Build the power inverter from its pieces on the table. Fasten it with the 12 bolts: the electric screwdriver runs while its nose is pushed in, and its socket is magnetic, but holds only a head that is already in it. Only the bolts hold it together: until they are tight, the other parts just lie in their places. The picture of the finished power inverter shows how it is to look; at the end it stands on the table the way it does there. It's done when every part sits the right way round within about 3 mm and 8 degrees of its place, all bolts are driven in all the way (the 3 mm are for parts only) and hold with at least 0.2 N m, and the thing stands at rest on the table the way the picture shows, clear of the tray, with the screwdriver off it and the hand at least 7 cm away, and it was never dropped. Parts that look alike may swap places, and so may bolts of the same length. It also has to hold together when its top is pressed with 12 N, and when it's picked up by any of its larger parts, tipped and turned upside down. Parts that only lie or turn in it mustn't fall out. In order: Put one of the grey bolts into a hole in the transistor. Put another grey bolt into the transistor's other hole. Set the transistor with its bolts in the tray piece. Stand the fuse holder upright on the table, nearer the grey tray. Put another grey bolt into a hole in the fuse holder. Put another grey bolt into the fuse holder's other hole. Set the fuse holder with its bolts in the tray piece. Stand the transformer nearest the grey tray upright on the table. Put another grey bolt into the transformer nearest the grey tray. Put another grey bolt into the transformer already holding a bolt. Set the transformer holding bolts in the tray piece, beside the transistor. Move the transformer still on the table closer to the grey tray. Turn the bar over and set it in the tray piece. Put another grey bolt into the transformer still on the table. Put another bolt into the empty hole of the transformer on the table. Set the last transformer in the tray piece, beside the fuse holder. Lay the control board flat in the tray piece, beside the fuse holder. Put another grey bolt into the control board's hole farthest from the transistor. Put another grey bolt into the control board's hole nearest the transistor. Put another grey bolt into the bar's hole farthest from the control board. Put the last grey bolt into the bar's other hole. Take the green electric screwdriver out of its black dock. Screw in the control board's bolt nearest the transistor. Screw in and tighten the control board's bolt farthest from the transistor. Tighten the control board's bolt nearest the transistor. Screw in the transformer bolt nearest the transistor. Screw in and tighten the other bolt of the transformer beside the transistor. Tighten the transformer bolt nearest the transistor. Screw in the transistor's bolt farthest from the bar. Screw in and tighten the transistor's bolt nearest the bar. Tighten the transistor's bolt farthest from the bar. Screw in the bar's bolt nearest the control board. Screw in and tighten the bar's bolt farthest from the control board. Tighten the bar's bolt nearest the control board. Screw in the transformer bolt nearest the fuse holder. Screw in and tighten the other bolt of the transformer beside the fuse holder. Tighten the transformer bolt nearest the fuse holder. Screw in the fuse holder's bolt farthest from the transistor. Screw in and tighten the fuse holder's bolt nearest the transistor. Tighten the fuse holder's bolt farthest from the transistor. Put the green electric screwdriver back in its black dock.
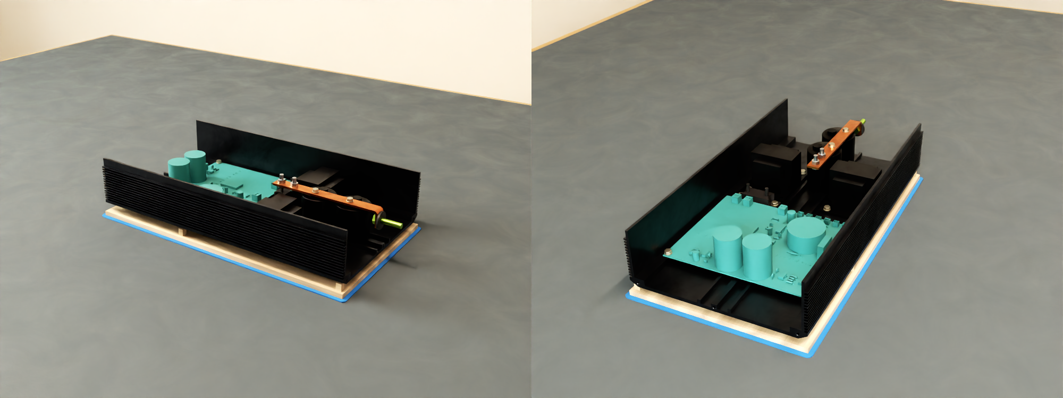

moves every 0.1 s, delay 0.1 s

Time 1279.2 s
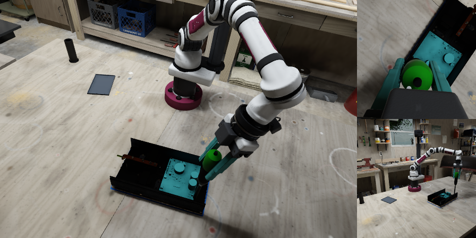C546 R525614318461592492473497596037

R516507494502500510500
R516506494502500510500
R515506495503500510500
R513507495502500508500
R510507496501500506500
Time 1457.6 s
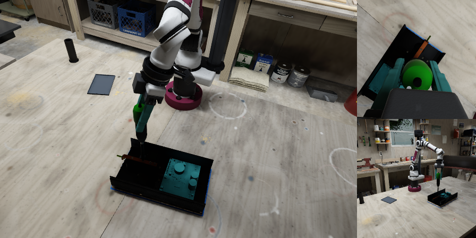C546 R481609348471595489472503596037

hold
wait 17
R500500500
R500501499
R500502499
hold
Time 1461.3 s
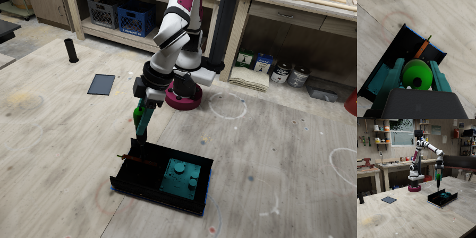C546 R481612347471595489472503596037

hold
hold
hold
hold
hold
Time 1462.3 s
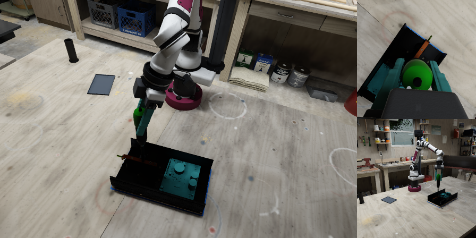C546 R481612347471595489472503596037

hold
hold
hold
hold
hold
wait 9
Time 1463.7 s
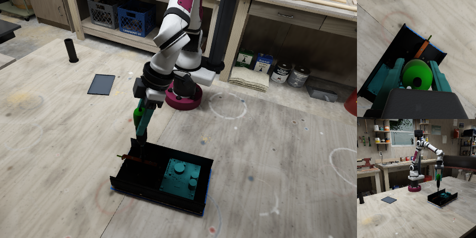C546 R481612347471595489472503596037

hold
hold
hold
hold
hold
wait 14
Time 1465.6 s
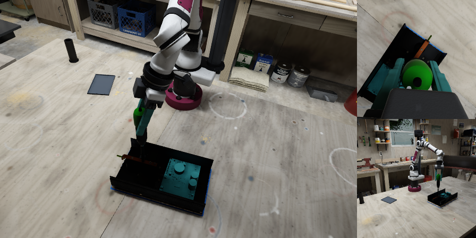C546 R481612347471595489472503596037

hold
hold
hold
hold
hold
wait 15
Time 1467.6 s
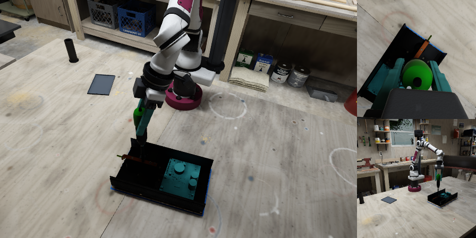C546 R481612347471595489472503596037

hold
hold
hold
hold
hold
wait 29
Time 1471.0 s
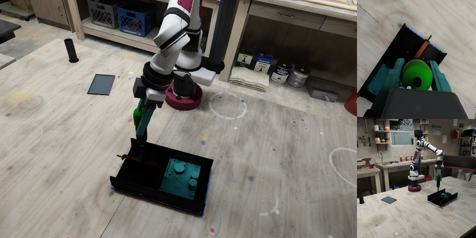C546 R481612347471595489472503596037

hold
hold
hold
hold
hold
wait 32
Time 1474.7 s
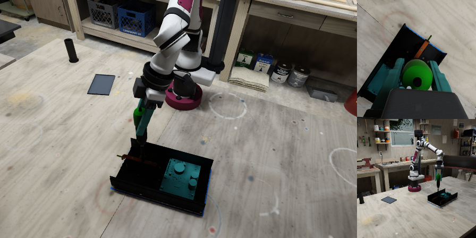C546 R481612347471595489472503596037

R500501500
R500500500
R501496500
R503492498
R510486492
R518484486
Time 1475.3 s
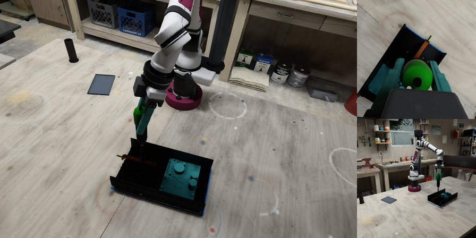C546 R482610347471595489472503596037

R528488478
R535493472
R537498470
R534501471
R527503478
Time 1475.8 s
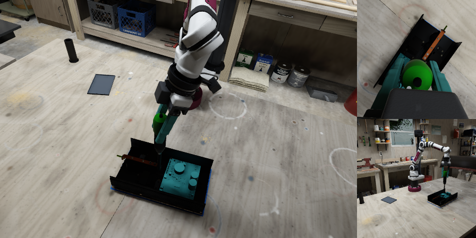C546 R498606334470595490473502596037

R518502486
R509501493
R503500497
hold
hold
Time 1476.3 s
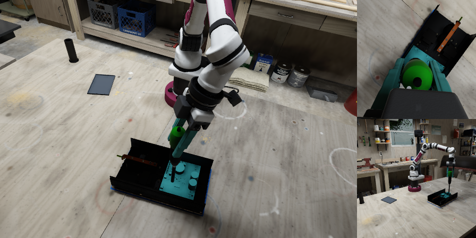C546 R505607328471595489472503596037

hold
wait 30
R499499500
R495500500
R489503499
R481507499
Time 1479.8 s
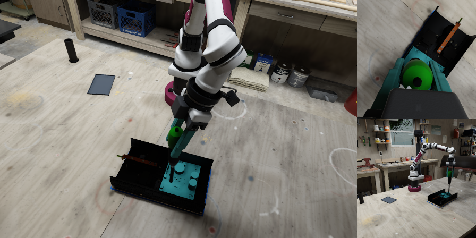C546 R502607328471595489472503596037

R475511499
R475515498501500501500
R478517497502500501500
R486515497502500501500
R494513497502500501500
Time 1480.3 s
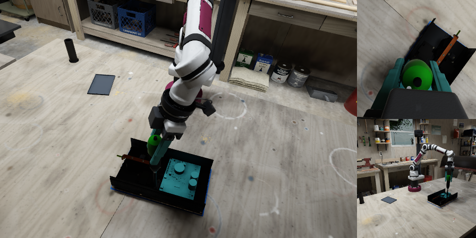C546 R491615327470595491473500596037

R497509498
R499505499
R499502500
R499501500
hold
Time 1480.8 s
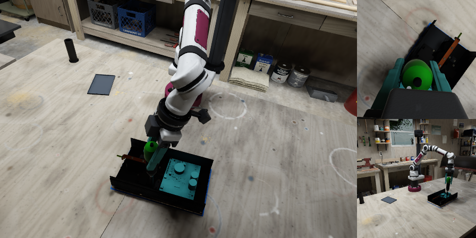C546 R490619326470595492473499596037

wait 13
R501500500
R501501501
R500502501
R500501500
R500501500
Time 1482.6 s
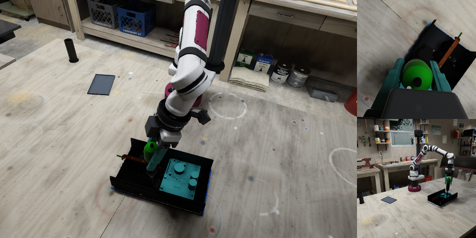C546 R490620327470595492473499596037

R500501500
R500502500
R500503501
R500504501
hold
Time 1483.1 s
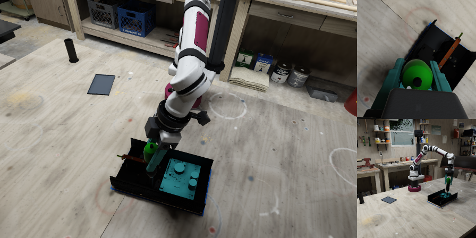C546 R490620327469595492473500596037

R500503501
R499503503499500499500
R499503504498500499500
R499502504498500499500
R499502503498500499500
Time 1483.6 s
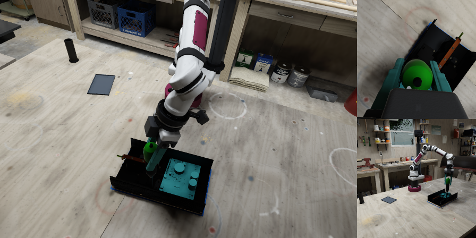C546 R490621328470595490473502596037

R500503502
R500503501
R500504500
hold
hold
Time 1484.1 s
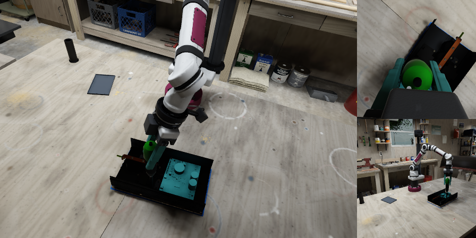C546 R489621328471595488472503596037

hold
hold
hold
hold
hold
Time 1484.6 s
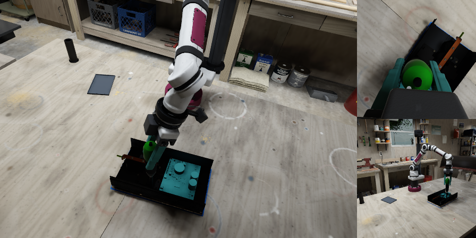C546 R489621328471595488472503596037

hold
hold
hold
hold
hold
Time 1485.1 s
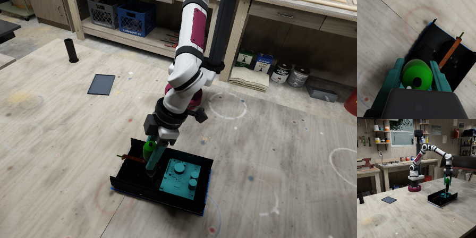C546 R489621328471595488472503596037

hold
hold
hold
hold
hold
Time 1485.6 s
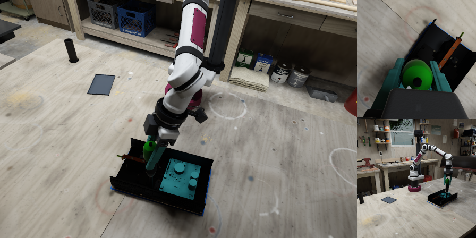C546 R489621328471595488472503596037

hold
hold
hold
hold
hold
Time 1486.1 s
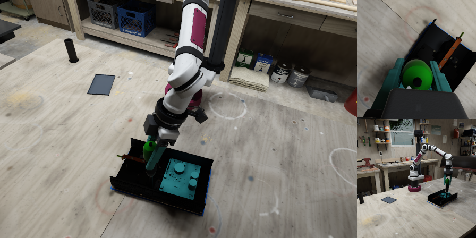C546 R489621328471595488472503596037

hold
hold
hold
hold
hold
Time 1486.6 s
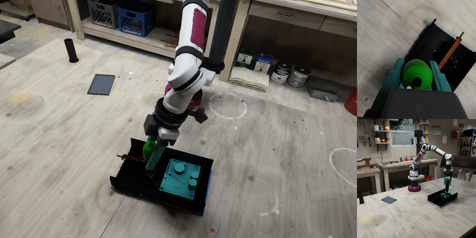C546 R489621328471595488472503596037

hold
hold
hold
hold
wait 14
R500500500
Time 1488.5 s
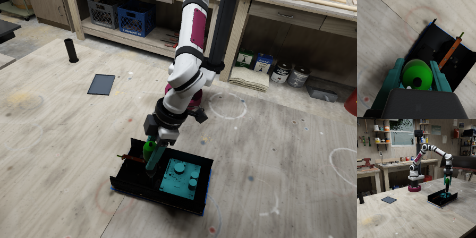C546 R489621328471595488472503596037

R500499500
R500498500
hold
hold
hold
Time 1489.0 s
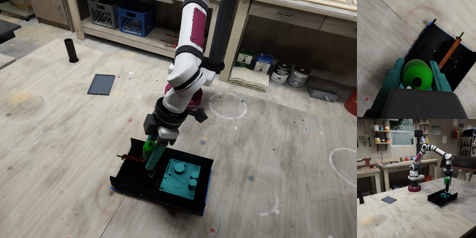C546 R489621328471595488473503596037

hold
hold
hold
hold
hold
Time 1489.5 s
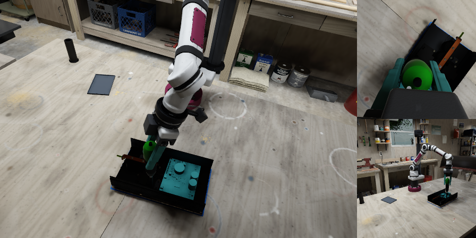C546 R489621328471595488472503596037

hold
hold
hold
hold
hold
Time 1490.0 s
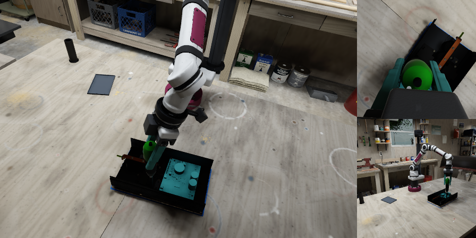C546 R489621328471595488472503596037

hold
hold
hold
hold
hold
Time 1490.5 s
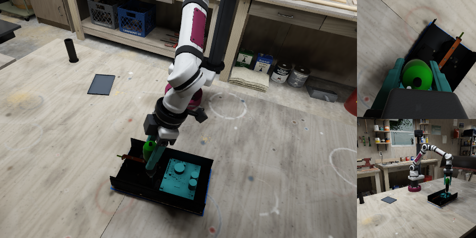C546 R489621328471595488472503596037

hold
hold
hold
hold
hold
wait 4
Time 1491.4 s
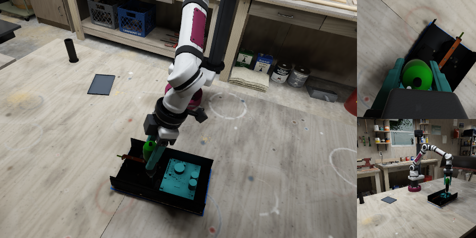C546 R489621328471595488472503596037

hold
hold
hold
hold
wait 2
R500498500
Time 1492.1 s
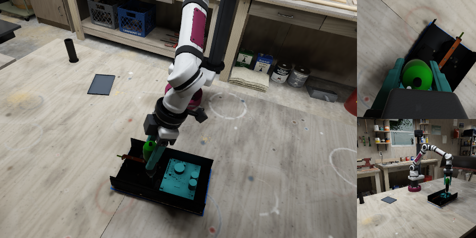C546 R489621328471595488472503596037

R500497500
R501494500
R501491500
R500487500
R500480501
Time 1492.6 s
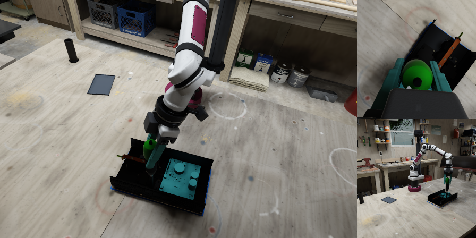C546 R489619328471595488472503596037

R501474503
R501473509
R502478516
R503486522
R503494523501500500500
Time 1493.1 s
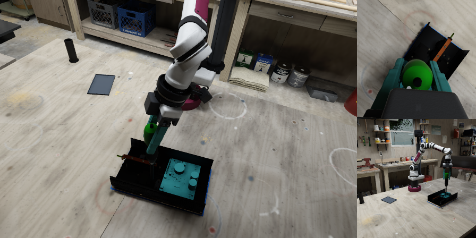C546 R490607333471595488472504596037

R503500520
R502502514
hold
R501500502
hold
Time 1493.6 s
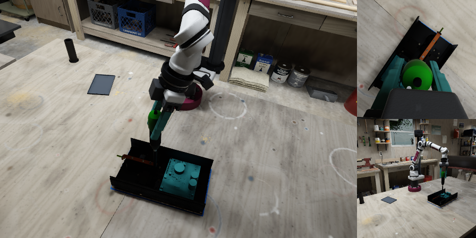C546 R491607340471595489472503596037

R500499500
hold
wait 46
R496497500
R490494500
R481493500
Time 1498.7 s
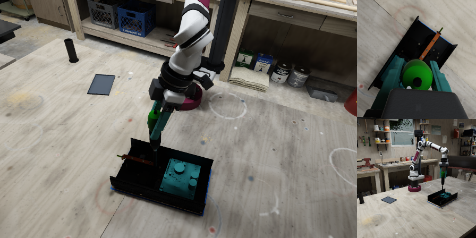C546 R490606340471595489472503596037

R472493500
R471502500
R476513500499500500500
R483522501499500498500
R489526503499500496500
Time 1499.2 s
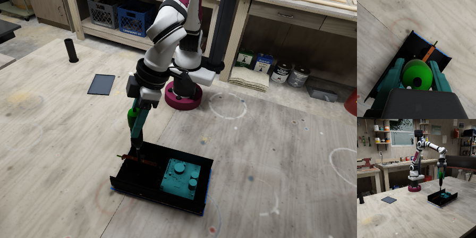C546 R477608341472595488472504596037

R492523504498500495500
R494516503498500495500
R497510502498500497500
R499507501499500498500
R501504500
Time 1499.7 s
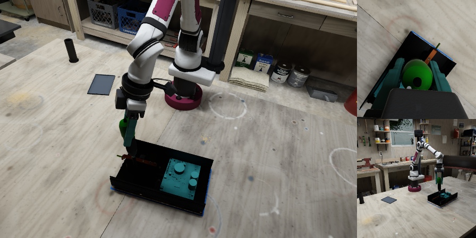C546 R474618342479597485473509596037

R501502499
hold
hold
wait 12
R500500500
R500501500
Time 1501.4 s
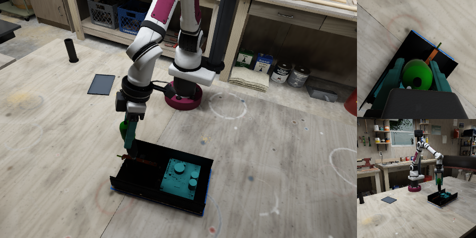C546 R474619342480597485473509596037

hold
R501501500
R501501500
R500501500
R500501500
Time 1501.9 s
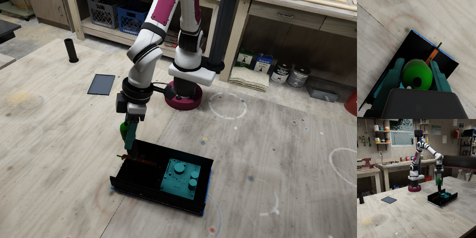C546 R474620342480597485473510596037

R500502500
R500503500
R500504500
R502504500501500501500
R504502499501500503500
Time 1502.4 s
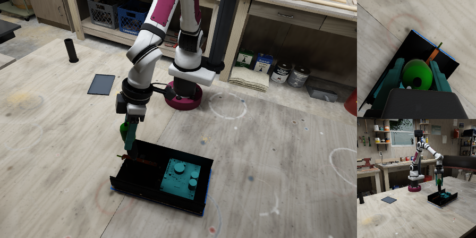C546 R474621341479597485473509596037

R506502498502500504500
R506501497502500504500
R506501497502500504500
R506501498501500504500
R505502498501500503500
